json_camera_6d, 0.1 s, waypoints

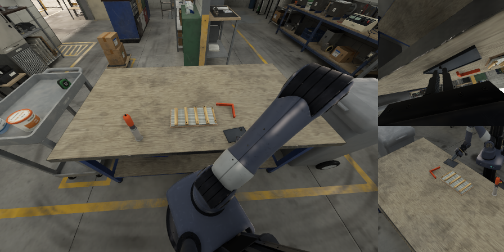R 329 75 770, 20 -20 96, -96 -22 16, 11. Base. Camera 688, 0 -61 -80
{"arm": {"position": [0.329, 0.075, 0.770], "rotation": [-0.175, 0.955, 0.238, -0.963, -0.216, 0.159], "gripper": 0.011}, "base": [0.000, 0.000, 0.000]}

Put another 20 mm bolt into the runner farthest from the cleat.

{"arm": {"position": [0.332, 0.071, 0.785], "rotation": [-0.181, 0.954, 0.240, -0.960, -0.224, 0.165], "gripper": 0.011}, "base": [0.000, -0.001, 0.000]}
